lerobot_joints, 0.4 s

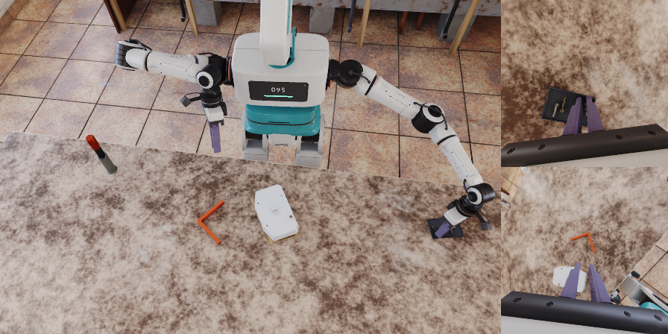R joints 149 56 -110 137 -66 84 143, 337 -200 1089, 34 0 -94, -86 -39 -32, 21. L joints 52 66 -53 44 -90 79 8, 456 620 779, 11 -16 -98, 57 -80 19, 11. Torso joints 340. Base. Camera 1091 85 2176, -53 -12 -84, -11 99 -7
{"right_j1.pos": 148.7, "right_j2.pos": 55.8, "right_j3.pos": -109.8, "right_j4.pos": 136.6, "right_j5.pos": -66.1, "right_j6.pos": 83.8, "right_j7.pos": 142.7, "right_grip.pos": 17, "left_j1.pos": 52.1, "left_j2.pos": 65.7, "left_j3.pos": -53.1, "left_j4.pos": 44.3, "left_j5.pos": -90.3, "left_j6.pos": 79.0, "left_j7.pos": 8.1, "left_grip.pos": 8, "t1.pos": 339.6, "forward.pos": 0.0, "left.pos": 0.0, "turn_left.pos": 0.0}

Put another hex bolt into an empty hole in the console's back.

{"right_j1.pos": 148.7, "right_j2.pos": 55.8, "right_j3.pos": -109.8, "right_j4.pos": 136.6, "right_j5.pos": -66.1, "right_j6.pos": 83.8, "right_j7.pos": 142.7, "right_grip.pos": 17, "left_j1.pos": 53.9, "left_j2.pos": 69.1, "left_j3.pos": -51.7, "left_j4.pos": 49.9, "left_j5.pos": -87.8, "left_j6.pos": 84.8, "left_j7.pos": 4.9, "left_grip.pos": 0, "t1.pos": 339.7, "forward.pos": 0.0, "left.pos": 0.0, "turn_left.pos": 0.0}
